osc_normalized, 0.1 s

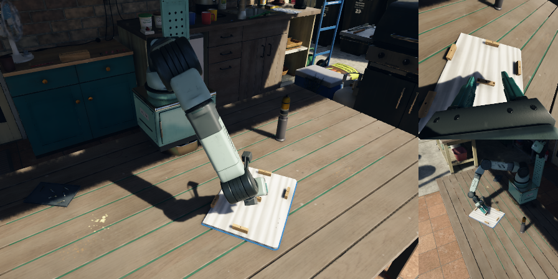R 445 28 56, -37 63 -68, 63 71 32, 57. Camera 930 -479 697, -69 47 -55, 56 83 1

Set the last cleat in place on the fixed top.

[-0.002, 0.000, -0.003, -0.009, 0.091, -0.071, -0.22]
